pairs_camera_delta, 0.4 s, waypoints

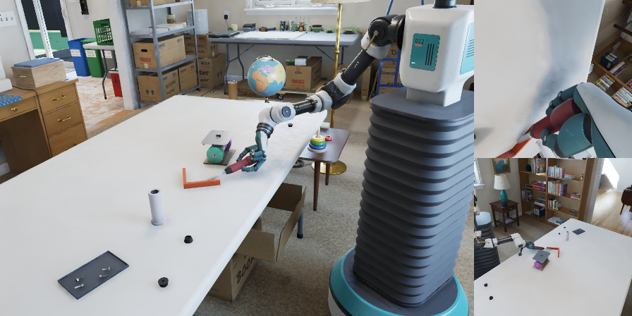R 18 20 1442, -85 48 -21, 52 78 -34, 23, tips 17 31 123, 23 68 125, 7 69 124, -10 43 56, -22 42 51. Base. Camera 682, -4 -90 -43

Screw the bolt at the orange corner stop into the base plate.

position x=-10 y=+0 z=-1 rotation rx=+0.0 ry=+0.4 rz=+0.3 grip=-14 thumb thumb_x=+0 thumb_y=+16 thumb_z=-5 index index_x=-1 index_y=-7 index_z=-2 middle middle_x=+0 middle_y=-13 middle_z=-5 ring ring_x=+0 ring_y=+0 ring_z=+0 little little_x=+1 little_y=-1 little_z=+0 | base forward=+0 left=+0 turn_left=+0.0
